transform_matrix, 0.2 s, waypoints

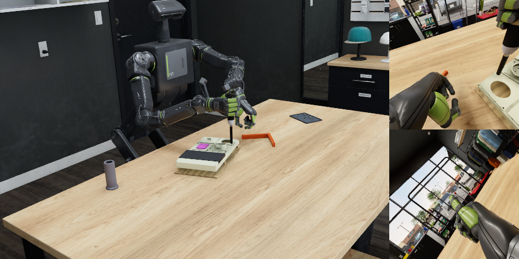R 698 -244 238, 80 59 8, 59 -80 9, 0, tips 66 95 80, 22 34 71, 5 29 65, -11 28 64, -28 40 72. L 612 -139 64, -3 -36 -93, -99 -14 8, 2, tips 18 -35 106, 18 -59 108, 7 -44 74, -10 -40 66, -21 -39 59. Base. Camera 1712 -1724 731, -62 71 -32, 76 64 -6
right matrix: -0.115 0.587 0.801 0.698 0.024 -0.805 0.593 -0.244 0.993 0.087 0.078 0.238; gripper: 0.000; thumb: 0.066 0.095 0.080; index: 0.022 0.034 0.071; middle: 0.005 0.029 0.065; ring: -0.011 0.028 0.064; little: -0.028 0.040 0.072
left matrix: 0.158 -0.987 -0.029 0.612 -0.924 -0.138 -0.358 -0.139 0.349 0.083 -0.933 0.064; gripper: 0.002; thumb: 0.018 -0.035 0.106; index: 0.018 -0.059 0.108; middle: 0.007 -0.044 0.074; ring: -0.010 -0.040 0.066; little: -0.021 -0.039 0.059
base: 0.000 0.000 0.000

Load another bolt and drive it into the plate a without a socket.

right matrix: -0.115 0.585 0.803 0.698 0.014 -0.807 0.590 -0.245 0.993 0.079 0.085 0.233; thumb: 0.064 0.096 0.080; index: 0.022 0.037 0.065; middle: 0.005 0.034 0.059; ring: -0.011 0.030 0.060; little: -0.028 0.040 0.071
left matrix: 0.156 -0.987 -0.030 0.612 -0.924 -0.135 -0.357 -0.139 0.348 0.083 -0.934 0.064
